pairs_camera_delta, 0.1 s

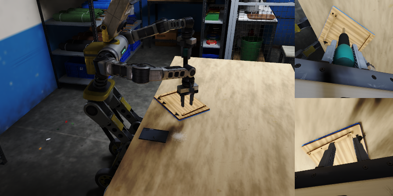R 229 34 1483, 3 86 51, -95 19 -26, 42. L 239 -259 1590, 4 86 51, 72 33 -61, 36. Base. Camera 888, -4 -86 -51

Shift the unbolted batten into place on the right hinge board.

R: position x=+10 y=-5 z=+8 rotation rx=+0.3 ry=+12.0 rz=+6.9 grip=+5 | L: position x=+0 y=-1 z=+0 grip=-10 | base forward=+0 left=+0 turn_left=+0.0
